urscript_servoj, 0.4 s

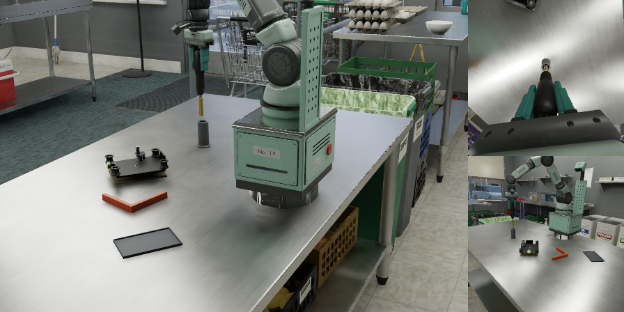R joints 5 32 -32 100 20 54 59, 426 -260 289, 0 0 -100, 97 -25 0, 34. Camera -629 1469 713, 44 -83 -35, -88 -47 -2
servoj([0.0862, 0.5562, -0.5598, 1.7440, 0.3566, 0.9432, 1.0313])
rq_move(162)

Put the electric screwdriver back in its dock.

servoj([0.0981, 0.5635, -0.5560, 1.7464, 0.3591, 0.9331, 1.0125])
rq_move(190)
